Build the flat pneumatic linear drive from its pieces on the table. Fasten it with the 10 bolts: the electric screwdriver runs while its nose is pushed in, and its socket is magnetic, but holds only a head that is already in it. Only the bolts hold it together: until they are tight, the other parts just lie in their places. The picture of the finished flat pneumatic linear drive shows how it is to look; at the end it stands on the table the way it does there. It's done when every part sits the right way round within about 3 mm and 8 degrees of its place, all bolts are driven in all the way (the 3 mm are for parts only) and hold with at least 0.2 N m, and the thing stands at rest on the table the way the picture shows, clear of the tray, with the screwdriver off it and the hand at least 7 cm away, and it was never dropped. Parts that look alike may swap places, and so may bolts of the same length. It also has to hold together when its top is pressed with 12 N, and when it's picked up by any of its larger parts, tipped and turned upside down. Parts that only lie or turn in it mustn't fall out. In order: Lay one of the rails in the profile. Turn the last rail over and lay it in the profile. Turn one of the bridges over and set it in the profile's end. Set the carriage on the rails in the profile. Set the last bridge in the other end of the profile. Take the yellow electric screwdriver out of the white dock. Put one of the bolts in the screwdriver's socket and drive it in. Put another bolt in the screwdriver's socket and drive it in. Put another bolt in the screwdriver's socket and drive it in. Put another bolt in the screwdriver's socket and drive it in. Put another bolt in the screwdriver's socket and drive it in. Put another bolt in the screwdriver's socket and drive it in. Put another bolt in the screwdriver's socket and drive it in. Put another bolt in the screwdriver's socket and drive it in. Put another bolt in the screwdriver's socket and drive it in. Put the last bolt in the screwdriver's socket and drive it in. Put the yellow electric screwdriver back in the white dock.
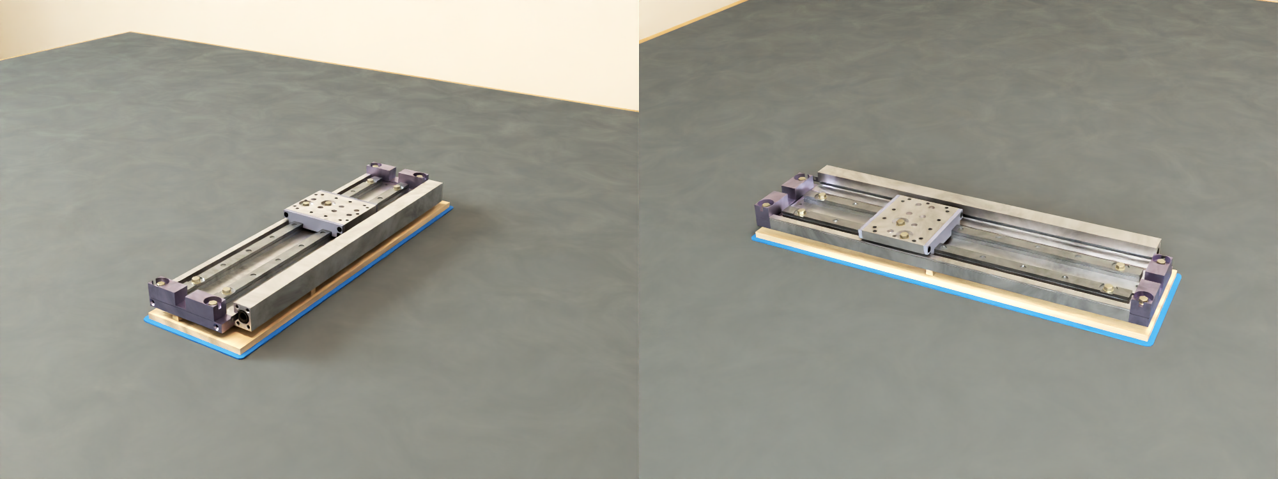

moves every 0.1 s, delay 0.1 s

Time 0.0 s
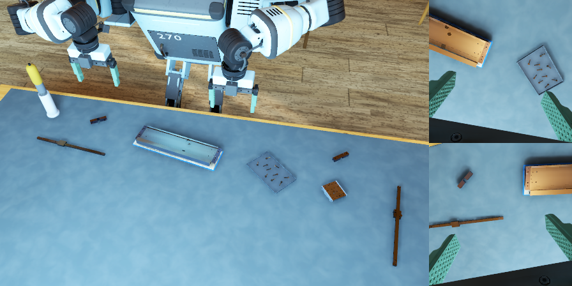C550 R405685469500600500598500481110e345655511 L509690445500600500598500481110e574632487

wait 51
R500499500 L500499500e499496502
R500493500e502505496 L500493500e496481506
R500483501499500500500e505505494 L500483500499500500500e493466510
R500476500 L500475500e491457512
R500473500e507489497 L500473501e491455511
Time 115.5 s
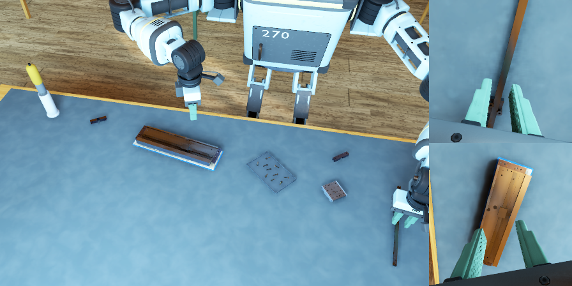C550 R478703452500600500516500401039e427649509 L633745378501600502406500533024e656669447

L498510500
L499508500
L499507500
hold
L500502500
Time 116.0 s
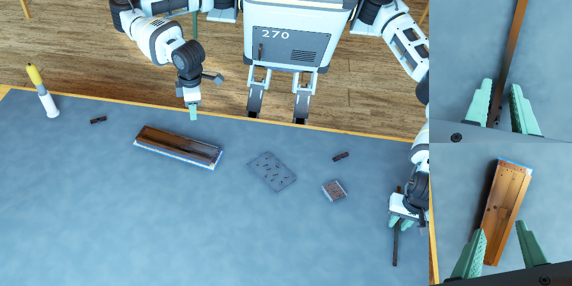C550 R478703452500600500516500401039e427649509 L633750378501600503406500533024e654671447

L500500500500500500476
hold
hold
hold
hold
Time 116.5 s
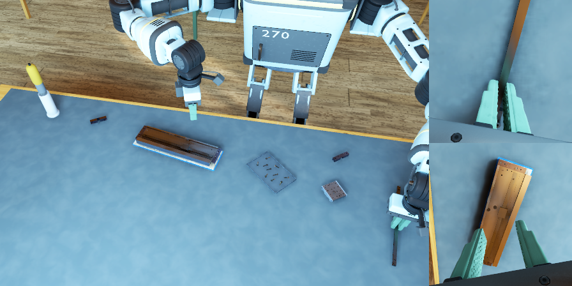C550 R478703452500600500516500401039e427649509 L633750378501600503406500533008e654671447

hold
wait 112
R500500500500500500505
R504501499500501498500 L500497500
R509501499499503495497 L499492500
R516502498499505490500 L497487503500499502500
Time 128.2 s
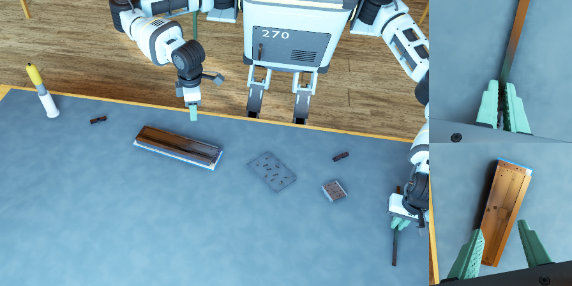C550 R479703451502600500515500401044e427650509 L632749378501600502406500533008e655670447

R522504497498508486500 L492483507501498505500
R531506497498510482500 L485481513503496510500
R539506497498512477500 L477479519504494514500
R543505496499513474500 L469481526506492518500
R545504495501514472500 L462482531508490523500
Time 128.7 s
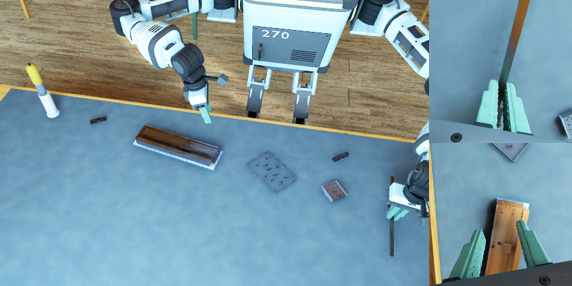C550 R493705450529596496499496400041e426654510 L626741383488599505405487527008e662667450

R546503494502513472500e501516502 L458484534510489526500e523505515
R546502494503512471500 L457484536511489527500
R545503495504511471500 L457484536512490526500
R543504496505511471500 L457484535513490526500
R542503496505510470500 L457482534514491527500
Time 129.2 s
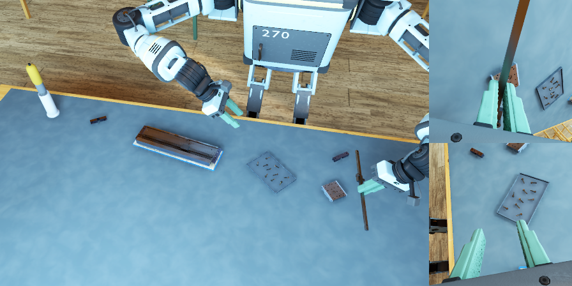C550 R520708448574566488475511404041e427668511 L602731403440579514421439501008e675672460

R542502495506508470500 L458480534515491527500
R542501495507506471500 L458481534516492526500
R541501495508505471500 L458482533517494526500
R539501495508504474500 L459482533517495526500
R536501495506503478500 L462481531516496524500
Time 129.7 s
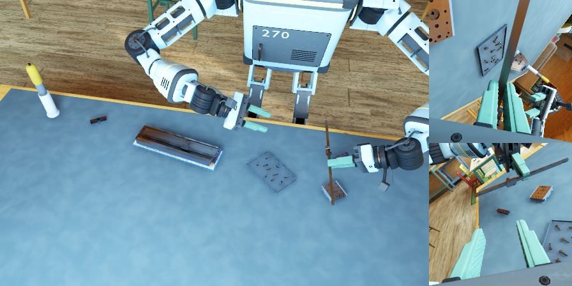C550 R540708446595526484475536410041e435686510 L581722418411542519455415474008e678681466

R533499495504502483500 L469484527513497521500e494524510
R529500496503502488500 L474488523511498517500
R523500497502501494500 L482492516508499512500
R516500498 L488494510505499508500
R510500498500500499500 L495497504503500504500
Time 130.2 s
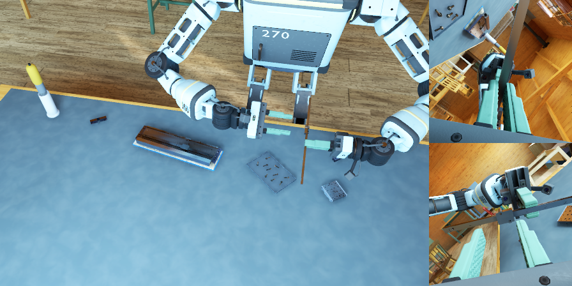C550 R557708444598501482484550415041e448704509 L565714431402504519487413453008e675694471

R506500499
R503500500 L500500500500500500500
hold
hold
hold
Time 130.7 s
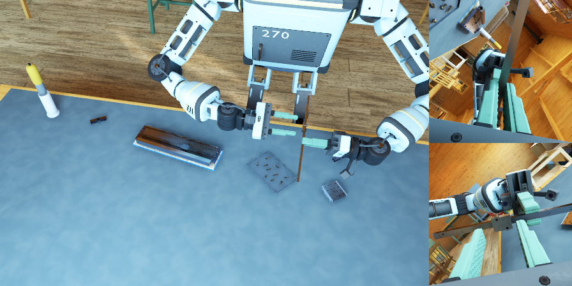C550 R560708443598500482484550415041e451705507 L564714432402500519490413451008e674695472

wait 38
R501500499
R503500498e500496495
R506500497
R509500496500500501500
R510500496
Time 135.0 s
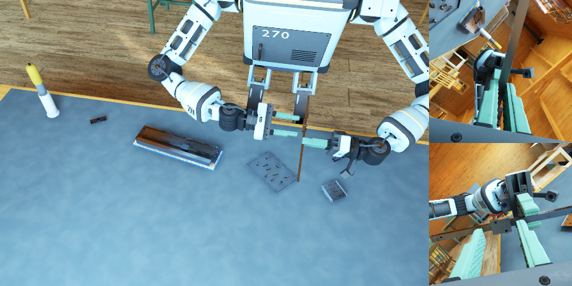C550 R562708442598500482484550415041e452703505 L564714432402500519490413451008e674695472

R509499497
R506500499
R504500500
hold
R501500500
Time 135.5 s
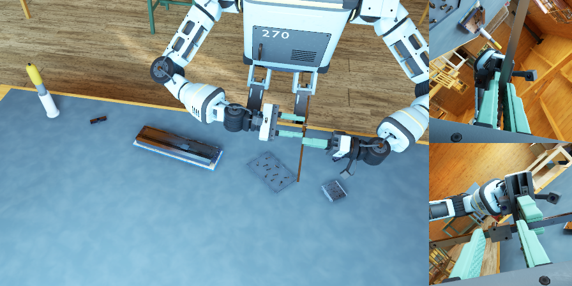C550 R565708442598501482484550415041e453703503 L564714432402500519490413451008e674695472

R501500500500500500460
hold
hold
hold
hold
hold
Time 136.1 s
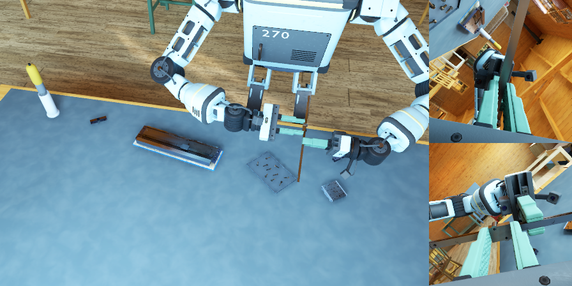C550 R565708442598501481484550415026e453703503 L564714432402500519491413451008e674695472

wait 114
L499499500500500500515
hold
L500500500
hold
hold
L502500500
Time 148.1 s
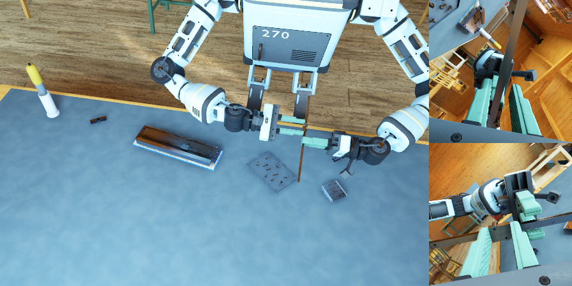C550 R566708441598501482484550415026e454703502 L564714432402500519491413451023e674695472

L505500499
L511500498
L516500496
L524500494
R499500500 L531499493
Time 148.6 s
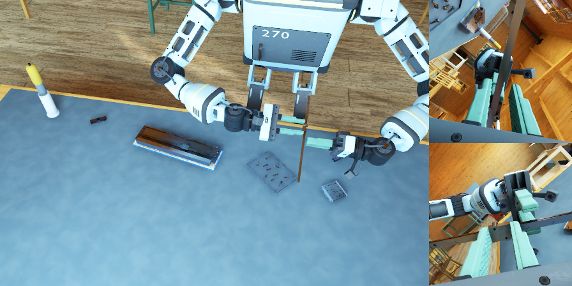C550 R566708442598501482484550415026e454703502 L568714432402500519491413451023e676694473

R496500501501500501500 L536499492
R492499502504501503500 L539500492
R484498503508501507500 L535501493
R475497504512501510500 L528501494
R466496506516502514500e466447496 L519501496
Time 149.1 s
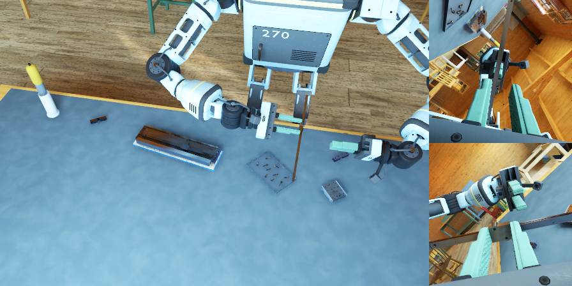C550 R562708442598507481480554418026e448698502 L587713428402500519491413451023e684689477

R458494508520504517500e465440502 L512501497
R452493509522506519500 L506500499
R449495509522507520500e474435510
R449497509522509521500 L500500500
R449499509521510521500
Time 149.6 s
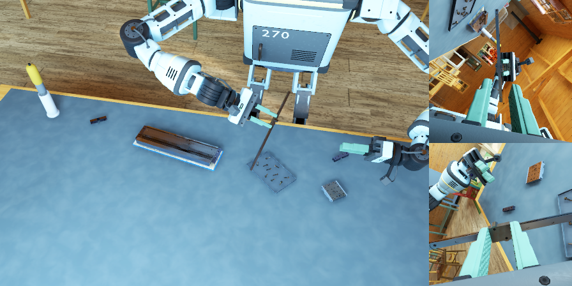C550 R539705446588544482454569444026e431666503 L593714427402500519491413451023e685688478

R447503509520512522500
R446507511519513522500
R445512511518515522500
R446516510517516522500
R446519509516517523500
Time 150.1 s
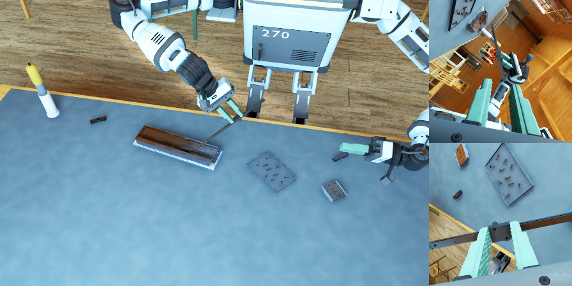C550 R510708451559580486419557483026e425646512 L593714427402500519491413451023e685688478

R447520508514518524500e501487501
R448518508512518523500
R450515509510517522500
R457516509508515519500
R466518508506512516500e502497495
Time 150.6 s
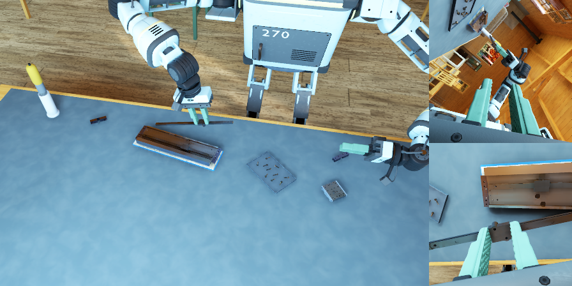C550 R482717455518598495404519522026e425641514 L593714427402500519491413451023e685688478

R477521506504508512500
R486521504502505507500
R493522502501502503500e500515497
R497524501
R499524501
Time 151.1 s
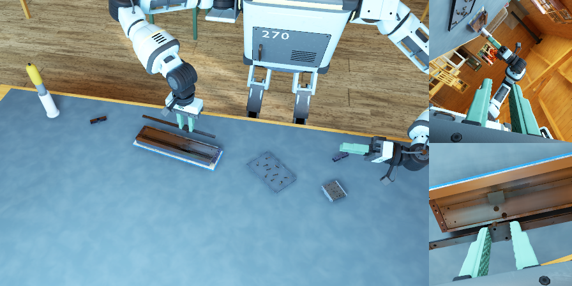C550 R471728458500600499407500536026e425644512 L593714427402500519491413451023e685688478

R501523501
R501519500
R501516499
R500511499 L500500500
R500507500
